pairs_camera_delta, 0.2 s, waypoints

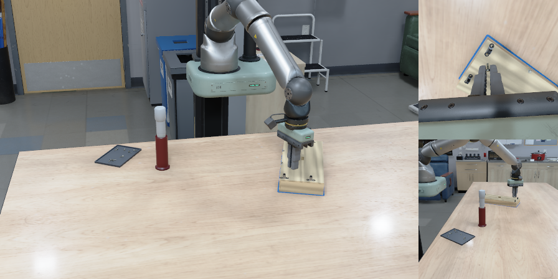R 246 72 1585, 0 92 40, -50 -35 80, 6. Base. Camera 771, 0 -92 -39

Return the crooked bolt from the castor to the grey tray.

position x=+1 y=-29 z=-13 rotation rx=+0.0 ry=-0.9 rz=-0.4 grip=-6
